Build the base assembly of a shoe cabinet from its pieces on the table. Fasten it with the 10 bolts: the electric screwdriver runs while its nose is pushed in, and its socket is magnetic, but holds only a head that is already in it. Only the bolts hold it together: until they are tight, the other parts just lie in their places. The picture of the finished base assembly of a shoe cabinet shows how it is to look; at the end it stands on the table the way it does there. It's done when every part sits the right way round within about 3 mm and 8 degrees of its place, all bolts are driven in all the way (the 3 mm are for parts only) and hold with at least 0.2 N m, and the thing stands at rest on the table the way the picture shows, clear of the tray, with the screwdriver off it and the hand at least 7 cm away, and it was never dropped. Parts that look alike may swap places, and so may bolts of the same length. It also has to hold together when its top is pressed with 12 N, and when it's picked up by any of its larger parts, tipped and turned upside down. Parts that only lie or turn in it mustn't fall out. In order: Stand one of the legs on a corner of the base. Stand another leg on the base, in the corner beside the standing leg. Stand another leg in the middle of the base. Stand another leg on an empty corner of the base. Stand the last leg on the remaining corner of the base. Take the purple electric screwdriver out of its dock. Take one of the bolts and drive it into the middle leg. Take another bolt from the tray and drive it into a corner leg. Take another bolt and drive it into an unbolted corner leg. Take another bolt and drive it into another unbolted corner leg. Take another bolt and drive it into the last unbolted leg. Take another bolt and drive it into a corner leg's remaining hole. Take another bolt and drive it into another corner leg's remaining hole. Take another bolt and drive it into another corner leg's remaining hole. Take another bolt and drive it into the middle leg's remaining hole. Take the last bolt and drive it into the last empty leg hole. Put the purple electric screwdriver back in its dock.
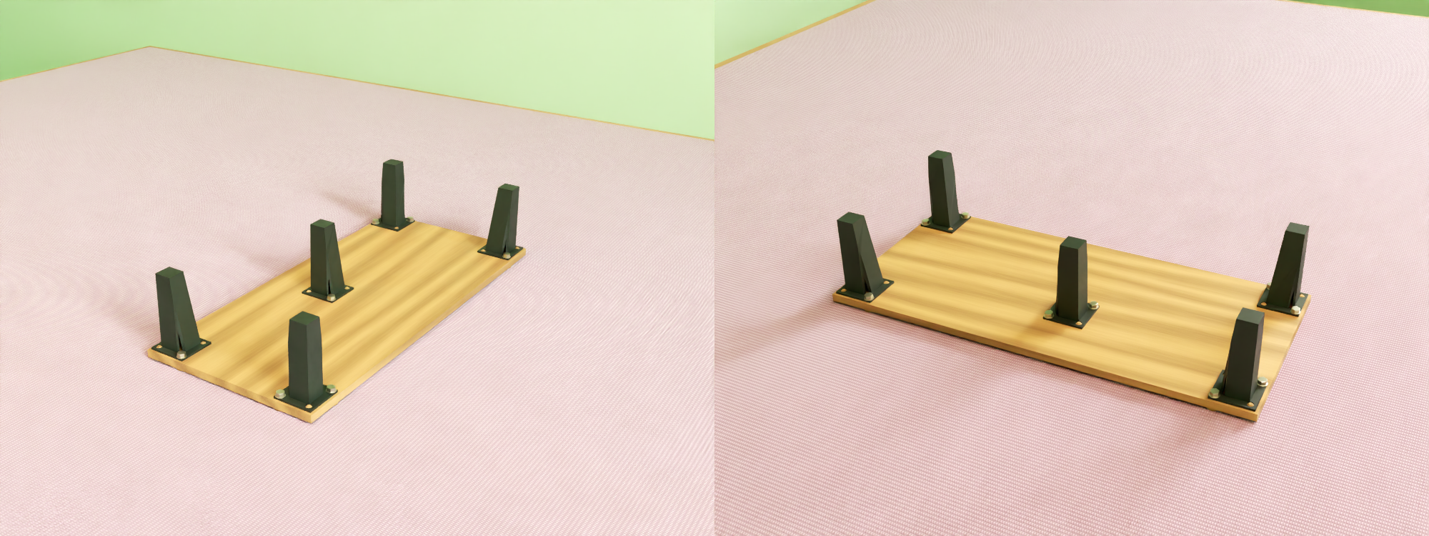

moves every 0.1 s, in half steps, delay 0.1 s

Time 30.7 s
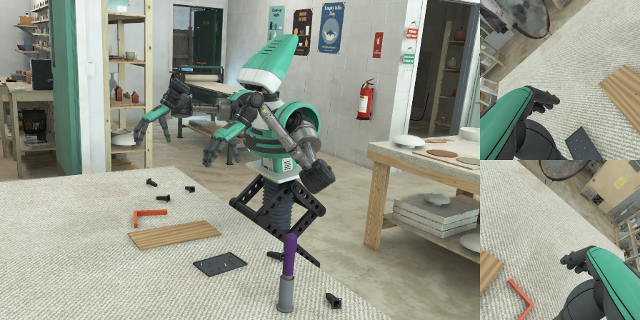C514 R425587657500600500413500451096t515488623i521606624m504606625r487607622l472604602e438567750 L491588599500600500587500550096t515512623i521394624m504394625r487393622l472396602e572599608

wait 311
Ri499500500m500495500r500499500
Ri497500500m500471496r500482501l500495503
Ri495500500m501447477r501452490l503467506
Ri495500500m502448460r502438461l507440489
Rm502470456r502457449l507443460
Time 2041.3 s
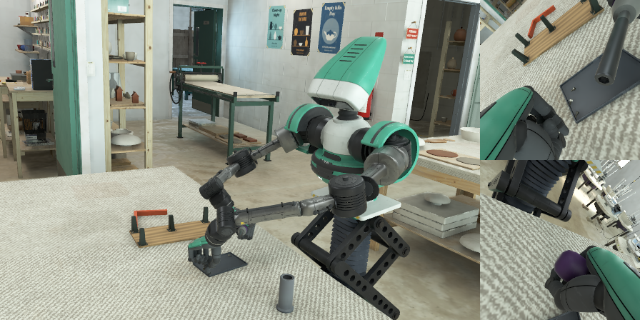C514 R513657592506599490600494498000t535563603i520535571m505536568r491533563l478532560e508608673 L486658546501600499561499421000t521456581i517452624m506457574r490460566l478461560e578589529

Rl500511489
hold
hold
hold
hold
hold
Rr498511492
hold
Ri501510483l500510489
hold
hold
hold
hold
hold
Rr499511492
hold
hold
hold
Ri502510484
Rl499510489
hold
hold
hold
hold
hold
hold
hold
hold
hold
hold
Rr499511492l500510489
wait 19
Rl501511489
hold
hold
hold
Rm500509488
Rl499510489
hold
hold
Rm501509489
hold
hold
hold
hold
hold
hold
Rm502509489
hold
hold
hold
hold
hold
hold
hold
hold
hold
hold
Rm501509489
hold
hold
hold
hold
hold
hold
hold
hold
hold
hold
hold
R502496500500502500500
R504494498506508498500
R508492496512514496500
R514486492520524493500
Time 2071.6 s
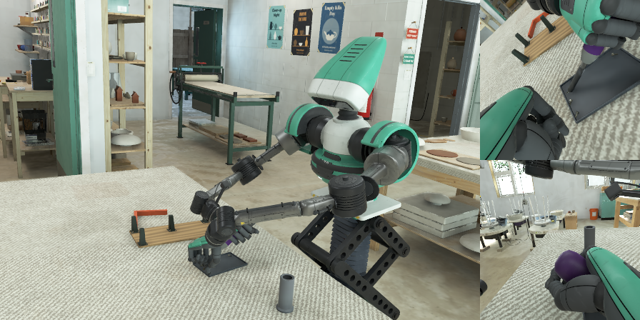C514 R521648583575565505531471410000t535563603i520535571m505536568r491533563l478532560e514616675 L486658546501600499561499421000t521456581i517452624m506457574r490460566l478461560e578589529

hold
hold
hold
hold
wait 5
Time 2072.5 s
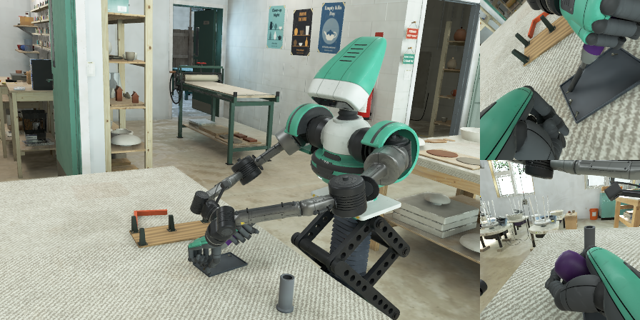C514 R521648583575565505531471410000t535563603i520535571m505536568r491533563l478532560e514616675 L486658546501600499561499421000t521456581i517452624m506457574r490460566l478461560e578589529

hold
hold
hold
hold
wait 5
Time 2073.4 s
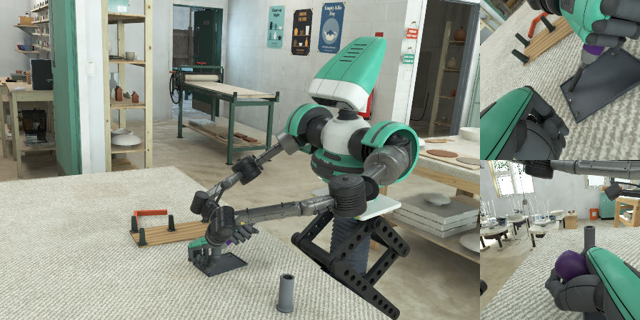C514 R521648583575565505531471410000t535563603i520535571m505536568r491533563l478532560e514616675 L486658546501600499561499421000t521456581i517452624m506457574r490460566l478461560e578589529

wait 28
Ri502510484
hold
hold
hold
hold
hold
hold
hold
hold
hold
hold
hold
hold
hold
hold
hold
hold
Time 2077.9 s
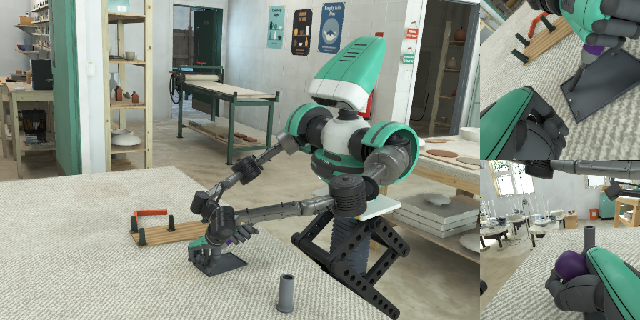C514 R521648583575565505531471410000t535563603i520535571m505536568r491533563l478532560e514616675 L486658546501600499561499421000t521456581i517452624m506456574r490460566l478461560e578589529

hold
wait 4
R502504500498500502500
R504514502496500508500
R504520504494500512500
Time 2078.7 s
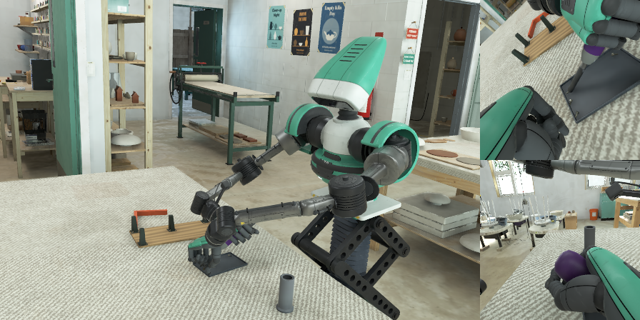C514 R521649583575566504532470410000t535563603i520535571m505536568r491533563l478532560e514616675 L486658546501600499561499421000t521456581i517452624m506457574r490460566l478461560e578589529

R502522506494500512500
R502518504494500510500
R502516502496500508500
R502510500498500506500
